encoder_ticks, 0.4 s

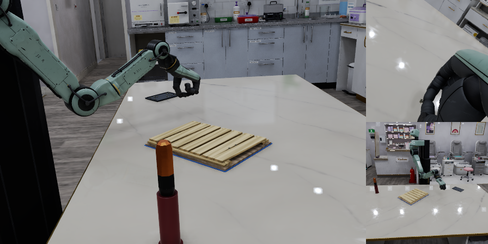R joints -92 28 91 1 -79 14, 21 681 58, -16 7 -98, 15 99 4, 0, tips 22 48 128, 25 64 130, 8 53 80, -13 50 72. Torso joints 524. Base. Camera 1287 -96 445, -82 48 -32, 52 85 -5
999,2371,3088,2057,1147,2206,0,22,48,128,25,64,130,8,53,80,-13,50,72,524,0,0,2048

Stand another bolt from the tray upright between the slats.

1090,2331,3146,2044,1135,2277,0,23,49,127,26,62,129,8,53,81,-13,49,72,524,0,0,2048
